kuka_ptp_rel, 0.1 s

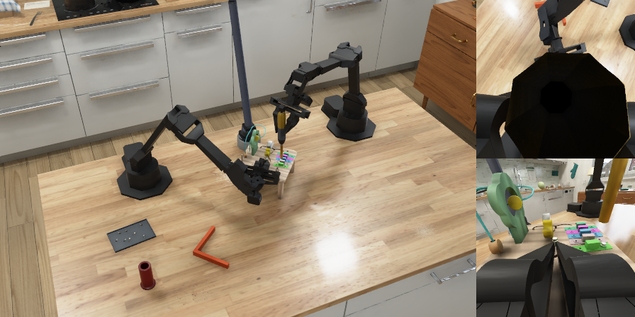R joints 39 35 91 74 90 54, 269 -44 115, -73 64 -23, 66 75 -2, 2. L joints 63 17 63 1 74 -1, 300 -3 269, 20 -40 -89, -90 -44 0, 28. Camera 1589 -671 1310, -73 28 -63, 37 93 -1

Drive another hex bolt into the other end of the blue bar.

R: GRIP(0.0)
L: PTP_REL {A1 0.94, A2 0.71, A3 -1.08, A4 -1.13, A5 0.35, A6 2.03}
L: GRIP(22.6)
